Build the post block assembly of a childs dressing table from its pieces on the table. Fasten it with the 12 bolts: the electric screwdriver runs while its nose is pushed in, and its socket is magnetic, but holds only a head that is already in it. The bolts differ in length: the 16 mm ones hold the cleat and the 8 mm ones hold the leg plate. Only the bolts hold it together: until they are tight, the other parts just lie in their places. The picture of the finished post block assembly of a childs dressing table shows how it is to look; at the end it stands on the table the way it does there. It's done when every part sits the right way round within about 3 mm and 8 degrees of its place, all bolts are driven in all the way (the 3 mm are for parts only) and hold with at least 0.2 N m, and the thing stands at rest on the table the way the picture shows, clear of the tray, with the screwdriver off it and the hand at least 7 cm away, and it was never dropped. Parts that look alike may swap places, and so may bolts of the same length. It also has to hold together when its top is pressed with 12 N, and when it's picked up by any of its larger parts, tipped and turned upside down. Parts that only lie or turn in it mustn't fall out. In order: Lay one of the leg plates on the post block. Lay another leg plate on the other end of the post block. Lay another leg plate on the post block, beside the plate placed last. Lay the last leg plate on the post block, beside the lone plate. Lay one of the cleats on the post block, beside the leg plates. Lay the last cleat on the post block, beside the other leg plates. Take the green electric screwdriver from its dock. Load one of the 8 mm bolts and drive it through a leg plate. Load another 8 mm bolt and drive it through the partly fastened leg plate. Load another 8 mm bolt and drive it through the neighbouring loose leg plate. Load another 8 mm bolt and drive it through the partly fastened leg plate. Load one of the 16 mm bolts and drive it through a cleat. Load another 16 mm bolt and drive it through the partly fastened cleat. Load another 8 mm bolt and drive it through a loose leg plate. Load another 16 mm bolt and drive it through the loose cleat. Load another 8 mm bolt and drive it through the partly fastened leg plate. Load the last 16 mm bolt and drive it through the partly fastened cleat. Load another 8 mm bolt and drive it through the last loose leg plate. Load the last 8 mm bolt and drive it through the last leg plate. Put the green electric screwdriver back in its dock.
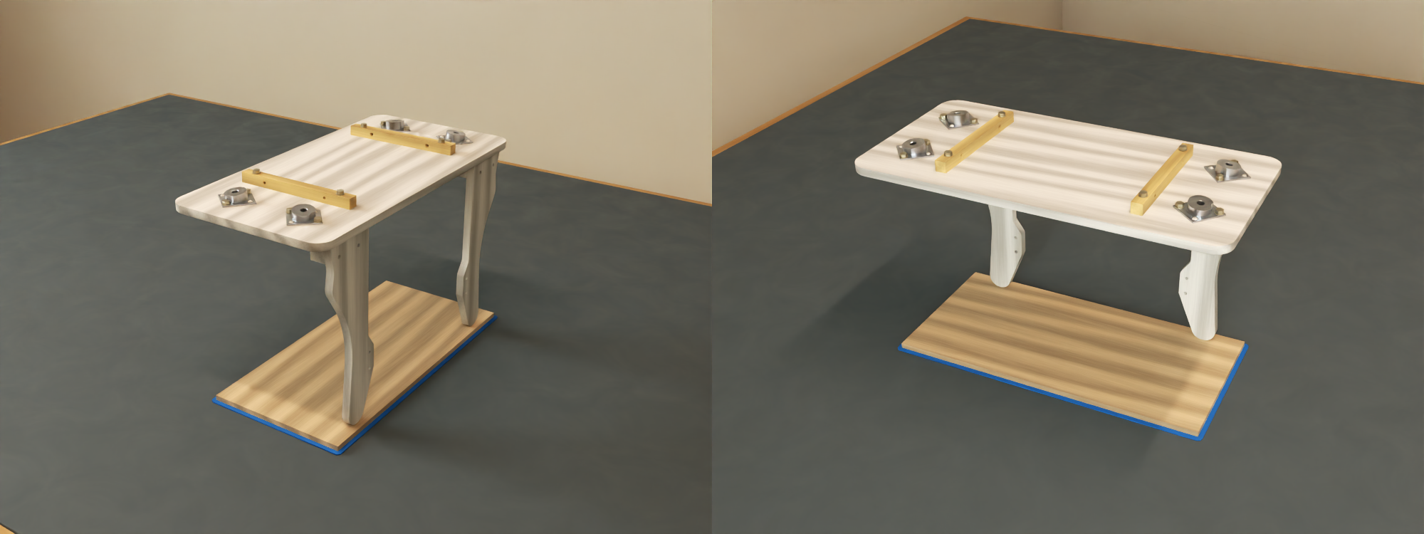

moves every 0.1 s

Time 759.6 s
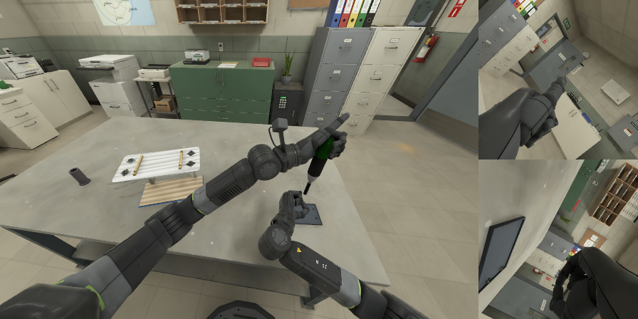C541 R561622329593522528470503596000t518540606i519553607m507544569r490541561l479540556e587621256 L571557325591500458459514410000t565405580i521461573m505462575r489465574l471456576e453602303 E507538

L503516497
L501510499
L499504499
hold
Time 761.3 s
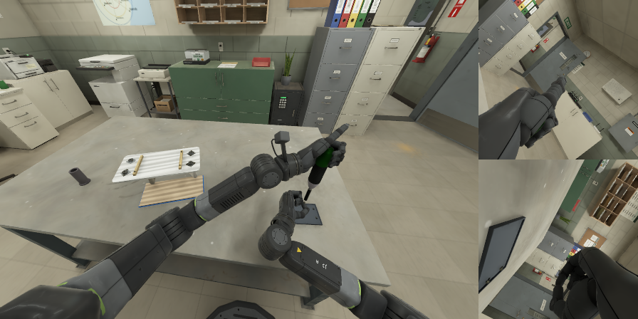C541 R561622329593522528470503595000t518540606i519553607m507544569r490541561l479540556e587621256 L572562324591500459459514410000t565405580i521461573m505462575r489465574l471456576e453604301 E507538

L499501498
L499503497
L499505497
R499498499 L499504498
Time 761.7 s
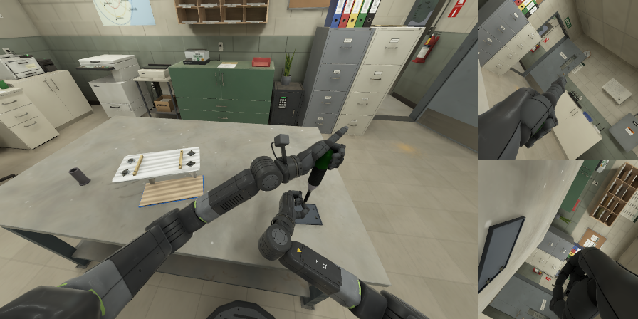C541 R561622329593522528470503595000t518540606i519553607m507544569r490541561l479540556e587621256 L572564324591500459459514410000t565405580i521461573m505462575r489465574l471456576e453605300 E507538

L499503499
L499501499
L499500499
L499500499
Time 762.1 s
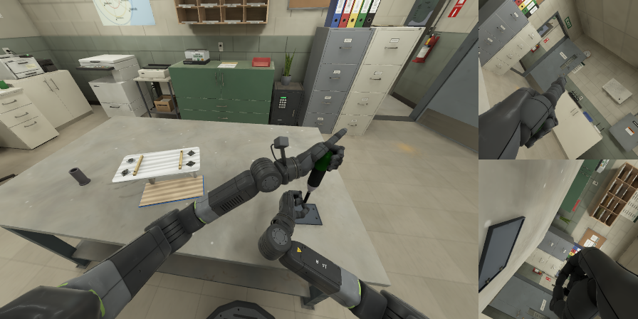C541 R561621329593522528470503596000t518540606i519553607m507544569r490541561l479540556e587621256 L572565324591500459459514410000t565405580i521461573m505462575r489465574l471456576e452605300 E507538

hold
L500499500
L501499499501497501500
L500499500501494500500
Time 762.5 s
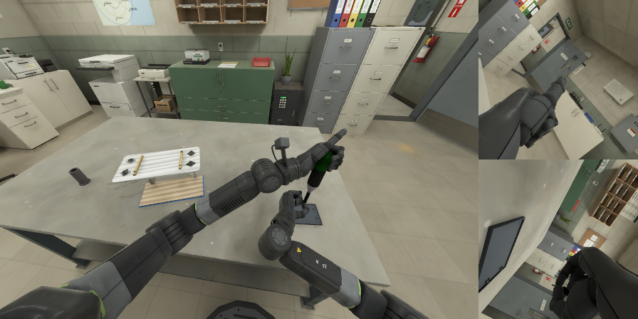C541 R561621329593522528470503595000t518540606i519553607m507544569r490541561l479540556e587621256 L573566324592501461461514409000t565405580i521461573m505462575r489465574l471456576e453606299 E507538

L499499500500494500500
L498498500
L498497498500503501500
L498498496501508501500e482478523
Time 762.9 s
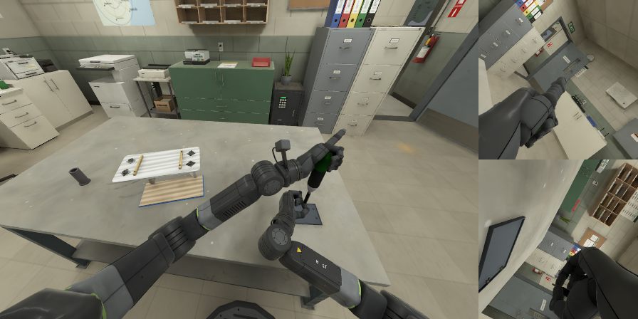C541 R561621329593522528470503595000t518540606i519553607m507544569r490541561l479540556e587621256 L572566324592500462462514408000t565405580i521461573m505462575r489465574l471456576e455609296 E507538

L498498496501510501500
Rt501501499 L497499498500509501500
L497498499500504501500
L499498499500499501500
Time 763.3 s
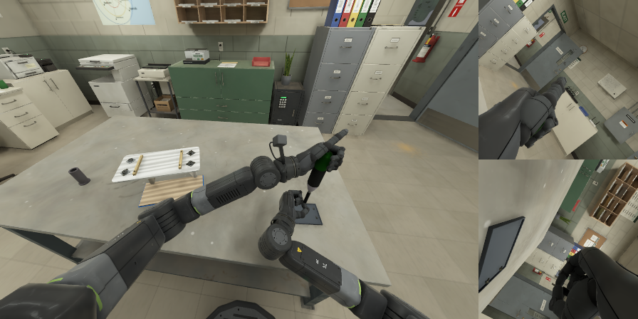C541 R561621329593522528470503595000t519540606i519553607m507544569r490541561l479540556e587621256 L572566323589500454454514412000t565405580i521461573m505462575r489465574l471456576e449599305 E507538

L500498498501496501500
L500498500501495500500
hold
L499498501500498500500
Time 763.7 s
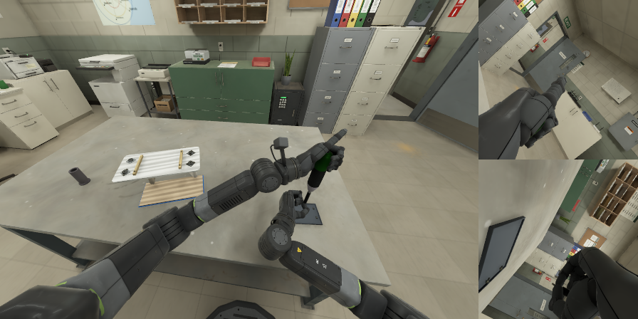C541 R561621329593522528470503595000t519540606i519553607m507544569r490541561l479540556e587621256 L572566324591500458459514410000t565405580i521461573m505462575r489465574l471456576e451604301 E507538

hold
hold
hold
Rt499502500
hold
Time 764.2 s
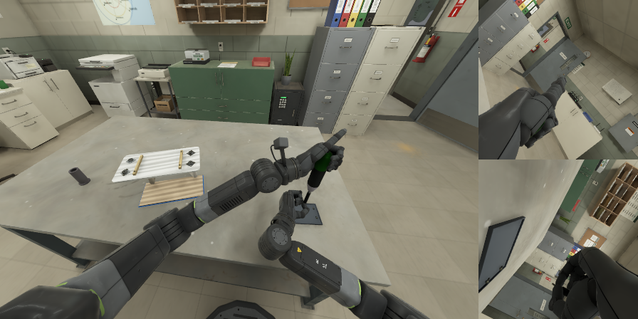C541 R561621329593522528470503596000t519540606i519553607m507544569r490541561l479540556e587621256 L572566324591500459459514410000t565405580i521461573m505462575r489465574l471456576e452605300 E507538

hold
L500498499501498501500
Rt500501499 L501498501501495501500
L500499501500494501500
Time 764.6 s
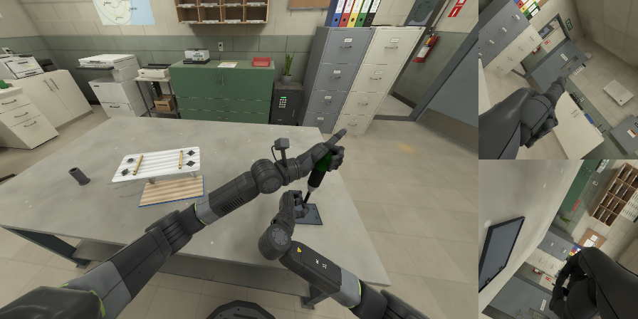C541 R561621329593522528470503595000t518540607i519553607m507544569r490541561l479540556e587621256 L572566324592500461462514409000t565405580i521461573m505462575r489465574l471456576e454607298 E507538

L500499500500496501500
L499499497501503501500
Rt500502499 L497498495501510500500e477471527
L495498496500511501500
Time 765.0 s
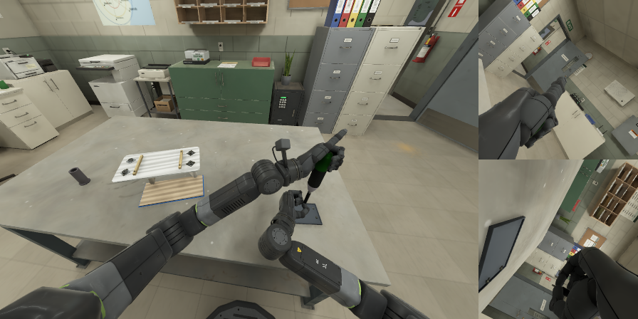C541 R561621329593522528470503596000t518540606i519553607m507544569r490541561l479540556e587621256 L572566323591500459459514410000t565405580i521461573m505462575r489465574l471456576e452605300 E507538

L496498499500507501500
L499498498500501501500
L500498499501495501500e507513490
R500498499 L500496500
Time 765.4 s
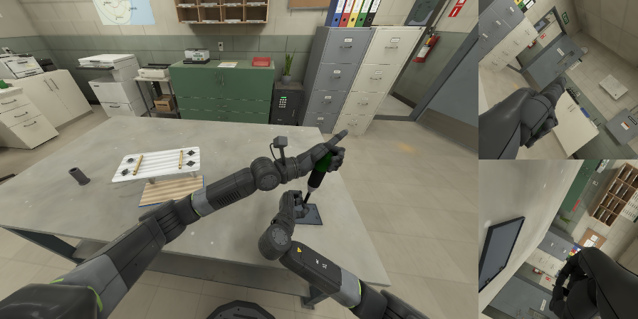C541 R561621329593522528471503596000t518540606i519553607m507544569r490541561l479540556e587621256 L572566323590501456456514411000t565405580i521461573m505462575r488465574l471456576e449601303 E507538

L499495501500497500500
hold
L499497499
hold
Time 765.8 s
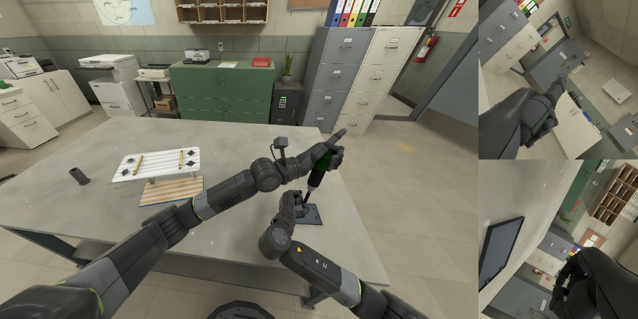C541 R561621329593522528470503595000t518540606i519553607m507544569r490541561l479540556e587621256 L572565324591500459459514410000t565405580i521461573m505462575r488465574l471456576e451603302 E507538

hold
hold
L499498499
hold
hold
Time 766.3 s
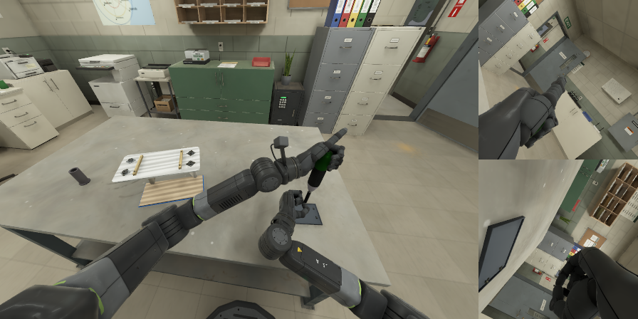C541 R561621329593522528470503595000t518540606i519553607m507544569r490541561l479540556e587621256 L572565324591500458459514410000t565405580i521461573m505462575r488465574l471456576e451603302 E507538

R499499499
L499497499
L499494499
L499491499
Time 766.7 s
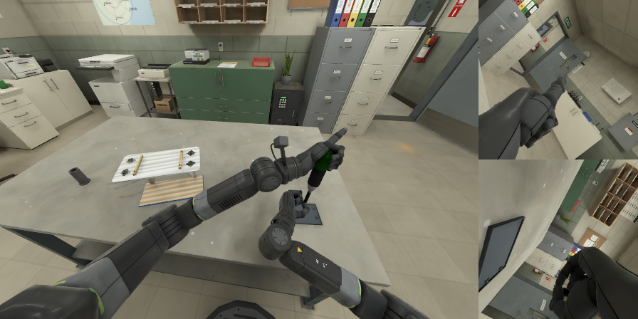C541 R561621329593522528470503595000t518540606i519553607m507544569r490541561l479540556e587621256 L572565324591500458459514410000t565405580i521461573m505462575r488465574l471456576e451603302 E507538

L499490499
L499492499
Ri500499500 L499494499
hold
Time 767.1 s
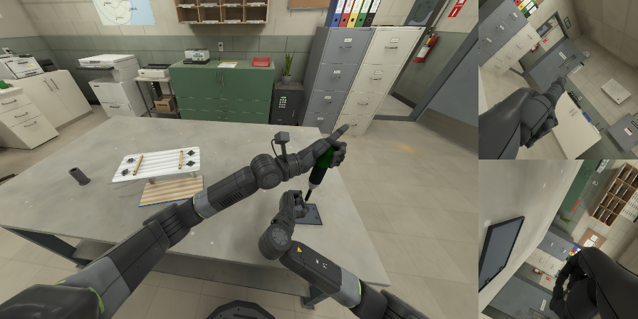C541 R561621329593522528470503595000t518541606i519553607m507544569r490541561l479540556e587621256 L572562324591500458459514410000t565405580i521461573m505462575r488465574l471456576e452602302 E507538

R499499499i500499500
hold
hold
hold
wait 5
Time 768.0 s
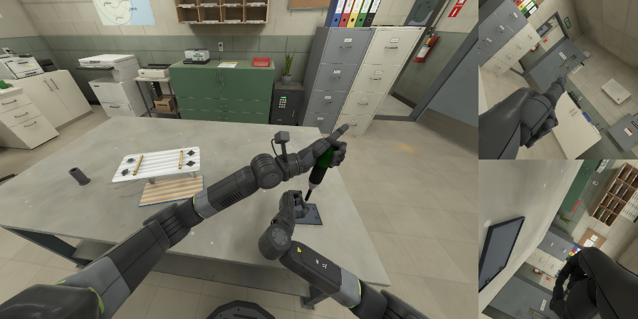C541 R561621329593522528470503595000t518541606i519553607m507544569r490541561l479540556e587621256 L572562324591500459459514410000t565405580i521461573m505462575r488465574l471456576e452602302 E507538

hold
L499499499
hold
hold
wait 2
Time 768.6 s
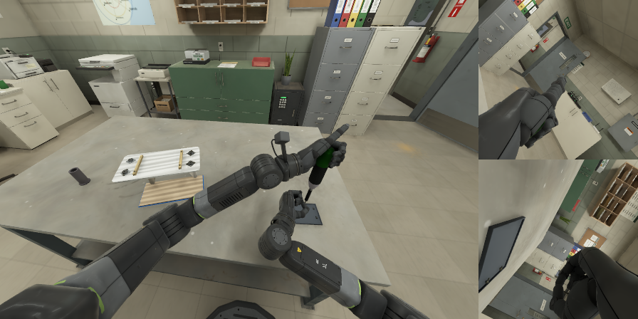C541 R561621329593522528470503595000t518541606i519553607m507544569r490541561l479540556e587621256 L572562324591500459459514410000t565405580i521461573m505462575r488465574l471456576e452602302 E507538

hold
hold
hold
hold
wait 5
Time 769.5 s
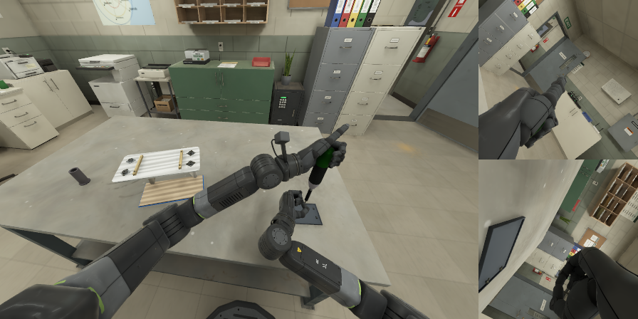C541 R561621329593522528470503595000t518541606i519553607m507544569r490541561l479540556e587621256 L572562324591500459459514410000t565405580i521461573m505462575r488465574l471456576e452602302 E507538

hold
hold
hold
hold
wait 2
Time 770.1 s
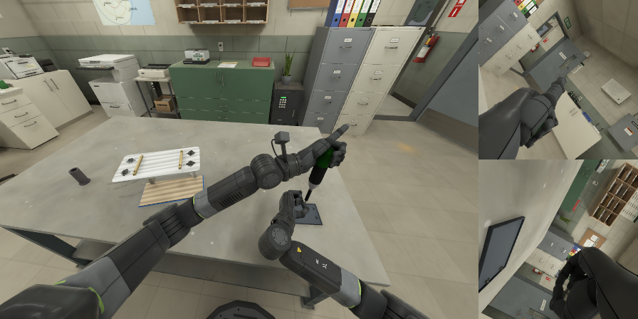C541 R561621329593522528470503595000t518541606i519553607m507544569r490541561l479540556e587621256 L572562324591500459459514410000t565405580i521461573m505462575r488465574l471456576e452602302 E507538

hold
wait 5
Rt500498500i500502500m500500502r500500502l500499501
Rt499495500i499506500m500499503l500500502
Rt500493501i499507501m500499504r499500503l500500502
